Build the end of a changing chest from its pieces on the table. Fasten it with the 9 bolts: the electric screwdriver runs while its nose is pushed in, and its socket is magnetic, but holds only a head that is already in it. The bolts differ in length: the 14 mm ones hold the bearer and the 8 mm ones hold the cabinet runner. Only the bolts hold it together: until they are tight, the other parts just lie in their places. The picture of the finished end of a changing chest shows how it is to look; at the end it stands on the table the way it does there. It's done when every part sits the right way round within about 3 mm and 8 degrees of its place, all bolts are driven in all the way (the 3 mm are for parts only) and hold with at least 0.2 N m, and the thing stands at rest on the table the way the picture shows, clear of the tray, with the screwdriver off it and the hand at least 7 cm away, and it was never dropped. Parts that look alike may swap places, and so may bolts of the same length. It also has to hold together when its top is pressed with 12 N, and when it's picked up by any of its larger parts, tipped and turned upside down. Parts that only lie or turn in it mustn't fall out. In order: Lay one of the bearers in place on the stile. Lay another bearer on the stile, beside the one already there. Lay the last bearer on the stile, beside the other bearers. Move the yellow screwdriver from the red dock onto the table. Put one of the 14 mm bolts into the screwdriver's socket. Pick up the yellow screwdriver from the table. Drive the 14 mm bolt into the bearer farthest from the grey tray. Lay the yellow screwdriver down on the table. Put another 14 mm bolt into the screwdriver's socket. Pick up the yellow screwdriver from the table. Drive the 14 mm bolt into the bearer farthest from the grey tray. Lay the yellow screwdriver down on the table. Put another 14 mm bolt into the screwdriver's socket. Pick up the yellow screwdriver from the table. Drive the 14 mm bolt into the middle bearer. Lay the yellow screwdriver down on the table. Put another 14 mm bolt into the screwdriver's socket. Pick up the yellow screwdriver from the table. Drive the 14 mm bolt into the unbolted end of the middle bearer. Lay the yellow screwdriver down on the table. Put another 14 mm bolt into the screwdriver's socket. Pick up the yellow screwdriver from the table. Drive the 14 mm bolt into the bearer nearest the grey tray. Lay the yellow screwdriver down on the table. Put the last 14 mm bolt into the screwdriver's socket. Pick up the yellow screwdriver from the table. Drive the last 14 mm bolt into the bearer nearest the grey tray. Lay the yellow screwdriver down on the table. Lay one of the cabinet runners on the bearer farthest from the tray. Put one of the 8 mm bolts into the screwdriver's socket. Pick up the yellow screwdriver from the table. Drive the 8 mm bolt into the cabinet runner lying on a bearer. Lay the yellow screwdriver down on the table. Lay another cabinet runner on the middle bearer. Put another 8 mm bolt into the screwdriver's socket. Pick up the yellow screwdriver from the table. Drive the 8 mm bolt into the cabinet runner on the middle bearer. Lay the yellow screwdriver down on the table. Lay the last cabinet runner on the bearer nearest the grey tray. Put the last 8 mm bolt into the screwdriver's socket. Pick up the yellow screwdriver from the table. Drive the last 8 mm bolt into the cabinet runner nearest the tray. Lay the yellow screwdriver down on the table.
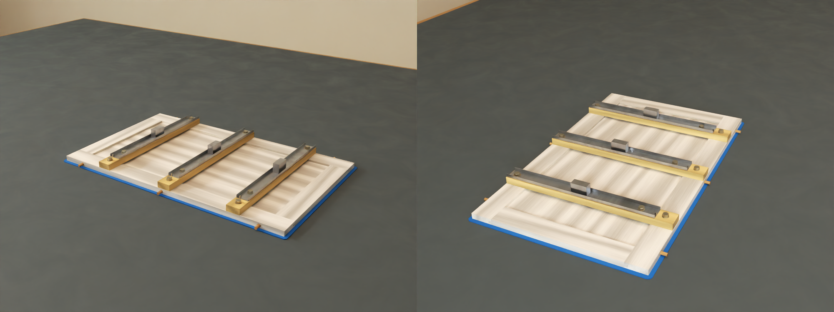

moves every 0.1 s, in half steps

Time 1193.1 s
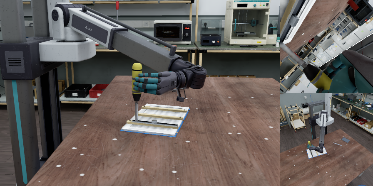C515 R495562508402496518482505402028t514522622i520565623m503564623r487563620l473561608e532551542

R500500500t504536485i501483495m501492497
R500496500501500498500t503534487i501484496r501496499
R499494502t503532488i500484496m501492497r501495498
R492494503500500491500t502530489i499484496
R478494504497500480500t502529489m501492497
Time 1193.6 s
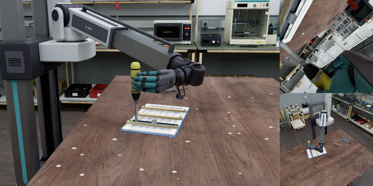C515 R494561508402501518482506402028t515523622i520566623m504566623r488565620l473561608e531549543

R466494505494500472500t502528490i500484496r500495499
R462494508493500470500r500496499
R460496509492500467500t501527490i500485496
R460500509492500467500r500495499
R462502508493500470500t500527491i499485497
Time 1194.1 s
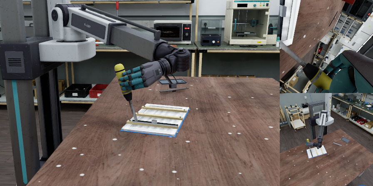C515 R484562510406530516484505401028t516523622i522566623m505566623r487565620l473561608e518537546

R468500506496500473500m500492497
R477494506497500480500r500494498
R489486503498500490500
R499482502
R503478499i500486497m500493498r501497499
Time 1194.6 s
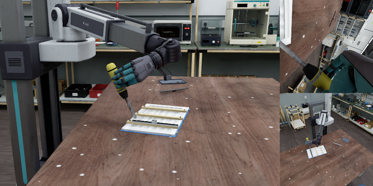C515 R479560511411542516485505401028t515522622i521565623m504565623r487564620l473561608e510530548

R502480501
R502488501
Ri499487497
hold
hold
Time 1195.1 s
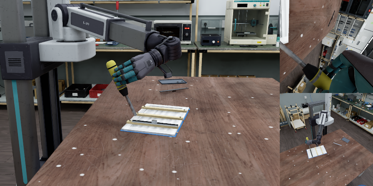C515 R479558511410541516485505401028t515522622i521565623m504565623r488564620l473561608e510528548

hold
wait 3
B496503500
B487509500
B476516500
B466522500
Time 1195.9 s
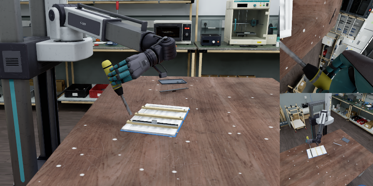C515 R473558516410541516485505401028t515522622i521565623m504565623r488564620l473561608e505528552

B459528500
B453532500
B449534500
Rt500527491 B449533500
B451533500
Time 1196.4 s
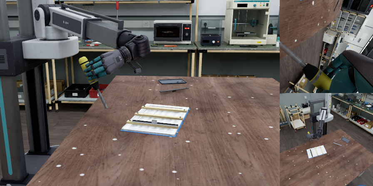C515 R449558536410542516485505401028t515522622i521565623m504565623r488564620l473561608e482528571

B456530500
B463524500
R505500498500500500500 B472518500
B483512500
hold
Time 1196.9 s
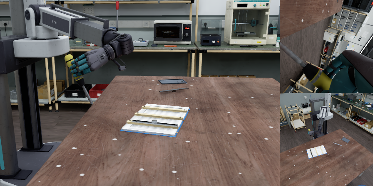C515 R435557547411542516485505401028t515522622i521565623m504565623r488564620l473561608e466528584

hold
hold
hold
hold
hold
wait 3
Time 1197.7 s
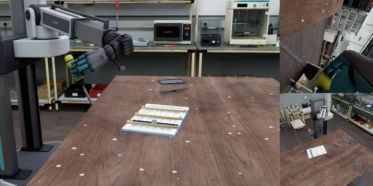C515 R435558547410542516485505401028t515522622i521565623m504565623r488564620l473561608e465528584

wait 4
Rr500497499
R505492503501496498500
R513482505500492496500
R525472508499486493500m500493497
R537464510498478490500
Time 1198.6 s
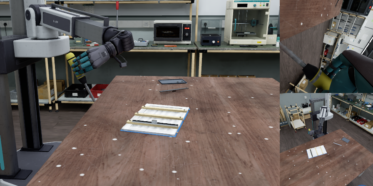C515 R437555547411544512489506401028t515522622i521565623m504565623r488565620l473561608e466524587

R544470511498472486500
R545482514499472484500
R546496515501472485500
R545504514501470485500
R545508516501470485500
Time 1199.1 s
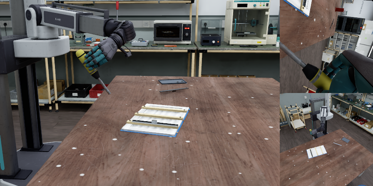C515 R449552550418556488518505402028t515522622i521565623m504565623r488564620l473561608e465516599

R545508518503470486500
R545510518505470485500
R545510518505470485500
R544512520505470485500
R544512520505470485500
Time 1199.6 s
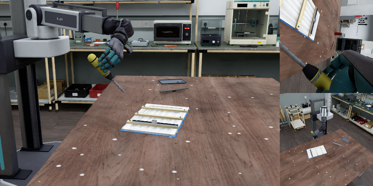C515 R462555554432567469545504411028t515522622i521565623m504565623r488565620l473561608e462515609

R543512522507472486500
R542512524509472487500
R538512526509470487500
R537512528509470487500
R536514530511470488500
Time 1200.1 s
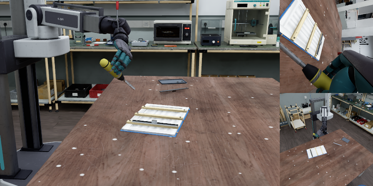C515 R472558559449576459565504424028t515522622i521565623m504565623r488565620l473561608e458514615

R536514530513470488500
R535516529513470488500
R532516530513470488500i499486497
R530516533513470491500
R529516535513472491500
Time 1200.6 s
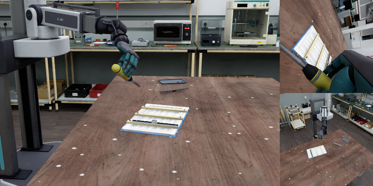C515 R483563568470585456585503448028t515522622i521565623m504565623r488565620l473561608e453515617

R529518535513472491500
R529518535515470492500
R527516536517470493500
R524516537517470493500
R524518537516470495500
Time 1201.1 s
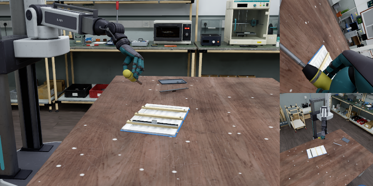C515 R490567577485591461595503470028t515522622i521565623m504565623r487565620l473561608e450517617

R521518538516470495500
R520518540515470497500
R518518540517470497500
R518520540519470498500
R518518540517470497500t501527491
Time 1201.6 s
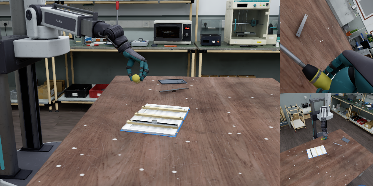C515 R495573588497596472600502497028t515522622i521565623m504565623r487565620l473561608e450520615

R515518541516470499500
R515518541517470502500
R513520540519470503500
R513524540517470502500
R511532539516472504500
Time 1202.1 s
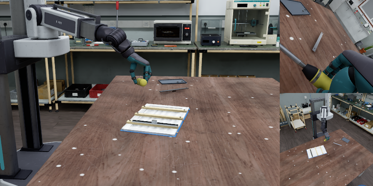C515 R500579601503599487596501528028t515522622i521565623m504565623r487565620l473561608e454524612

R510542539515472505500
R510546534515474505500
R510544525512480504500
R506536514508488502500
R502522505
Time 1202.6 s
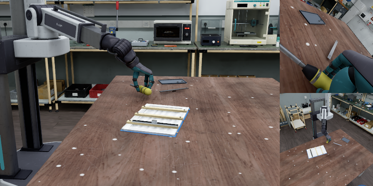C515 R502590608501600498589500546028t515522622i521565623m504565623r487565620l473561608e460534609

R499510502t502527491
Rr500497499
hold
R502498501
hold
Rr500498500
hold
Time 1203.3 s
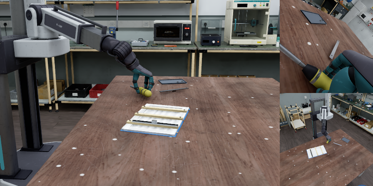C515 R501592609501600498589500546028t515522622i521565623m504565623r487565620l473561608e460535609

hold
Rr500496499
hold
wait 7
R500500500
R501502498
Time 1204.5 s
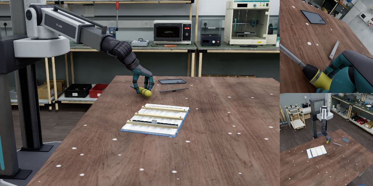C515 R501592609501600498589500546028t515522622i521565623m504565623r487565620l473561608e460535609

R501504498502502501500
R503504499504502502500
R502504501
R500502500502500501500
R500502500502500501500
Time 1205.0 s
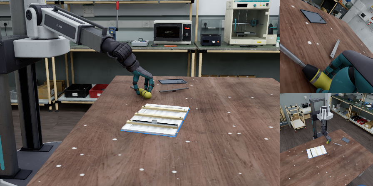C515 R501593609500600500589500546028t515522622i521565623m504565623r487565620l473561608e460537608

R501504498504502502500
hold
R500498500500500500500
hold
hold
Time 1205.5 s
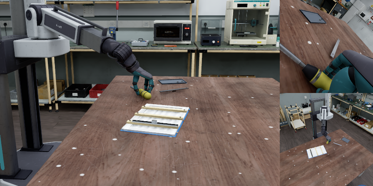C515 R501594609500600501589500545028t515522622i521565623m504565623r487565620l473561608e460537608

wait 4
R502500501t502524493i499488498m501494498r501497499
R502500501499500502500t500510498i500495499m500497499r500499500
Rt500499500i500501500m500501500r500501500
Rl500501500
Ri500501500m500501500r500501500l500502500
Rt500500499i500501500m500501500r500501500
Rt500498500i500502500m500502500r500503500l500503500
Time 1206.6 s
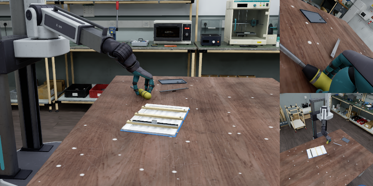C515 R501594609499600501589500545032t515520622i521567623m504567623r487566620l473562608e460537608

Rt500495500i500509500m500506500r500507500l501503500
Rt500496500m500508500r500509499l500510500
Rt500499500i500506500m500506500l500512499
Rt500503500l499511499
Rr501501500
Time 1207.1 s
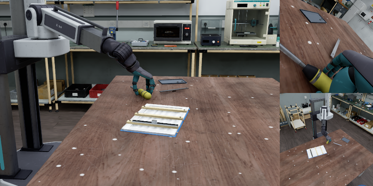C515 R501594609499600501589500545044t515517622i521576624m504575623r487575619l473575608e460537608

hold
Rt500498500i500503500m500504500r500504500l500504499
Rt500494500i500506500m500507500r500507500l500507499
Rt500493500i500507500m500508500r500508500l500507498
Rm500505500r500505500
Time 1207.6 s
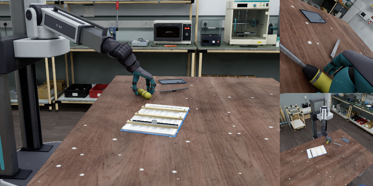C515 R501594609499600501589500545054t514513622i521582624m504582623r487582619l473584606e460537608

hold
hold
R501496498
R501490498
R500480500
R502472501500502500500
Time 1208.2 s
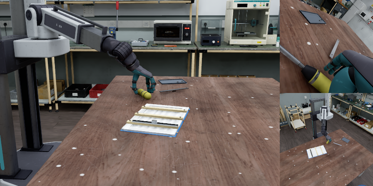C515 R501591609499600501589500545056t515512622i521583623m504583623r487584619l473585606e460535608

R502466501500504500500
R502462501498504499500
R502468501498504499500
R502480501500504500500
R502490501
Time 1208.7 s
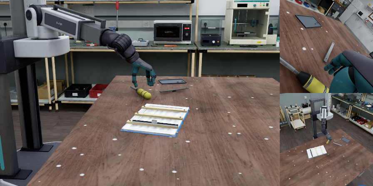C515 R501583609500600500591500542056t515512622i521583623m504583623r487584619l473585606e459528609

hold
hold
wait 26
Ri500501499
Rt500496501i499505499m500492498r500496500l500499500
Rt500488501i497513498m501474489r500481496l501488502
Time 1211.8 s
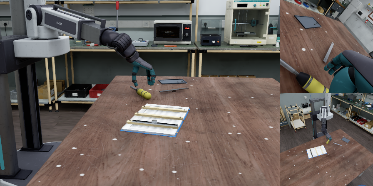C515 R501583609500600500591500541057t515511622i521584623m504582623r487583619l473585606e459528609

Rt500482500i495517496m502460475r502462482l504470496
Rt501482499i496515496m502463468r503456469l507456480
Rr502467464l508461466
Rr501485479l505477472
Rm500497494r501495488l503491481
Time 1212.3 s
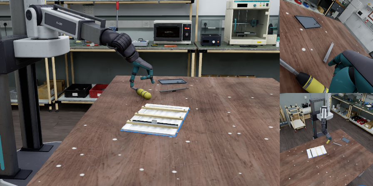C515 R501583609500600500591500541065t515490622i516603619m506537590r490533583l480535579e459528609

Rm500499497r501499495l502498495
Rl502499497
Rr501499497l501500498
hold
Rt500501500i500499500
R500496500t500505500i500496501
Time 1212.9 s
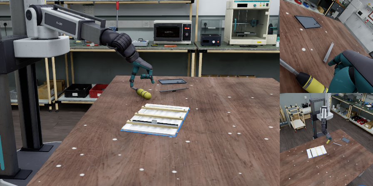C515 R501583609500600500591500541064t515490622i516603619m506536587r492531578l481532571e459528609

R500490500t500508500i500494502
R502480501t499510500i499492502
R504474502t499511500i499493502
R502476501t500511500i500493502
R503482499t500511500i500493502
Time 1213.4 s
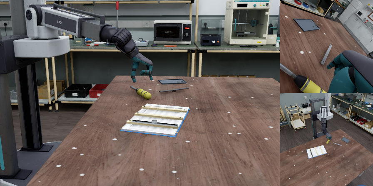C515 R501577609500600500591500541044t515505622i515592622m506536587r492531578l481532571e459523610

R501490498t500510500i500491501
Rt500507500i500490501
Rt500506500i499489501
Rt500504500i499491500
Rt500504500i500494500
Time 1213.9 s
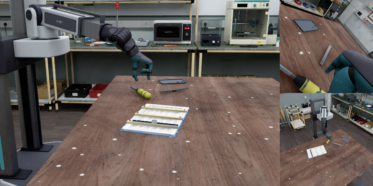C515 R501576609500600500591500541026t515516622i515577623m506536587r492531578l481532571e459522609

Rt500505500i500499500
Rt500499500i500499500 B506495500
Rt500500499i500499500 B517486500
R506504496499500502500t500501500 B527477500
Rt500501500i500497500 B533473500
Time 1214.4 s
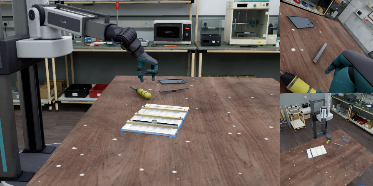C515 R509577601499600500591501541023t515518622i515576623m506536587r492531578l481532571e465522604

Rt501507499i501490499m500499498r500499498l501500498 B531475500
Rt501514497i501484498m500498496r500499496l502499496 B523482500
Rt500501500i500502500m500500501r499500500l501500500 B510492500
Rm500501502
Ri499511501r500501502
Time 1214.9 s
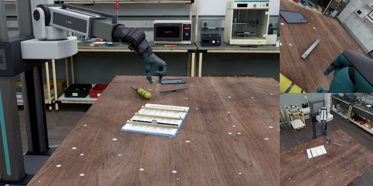C515 R516576595499600500591501541017t515522622i516572623m506536587r491531578l482532570e474522595

hold
hold
hold
hold
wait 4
Rt500501500
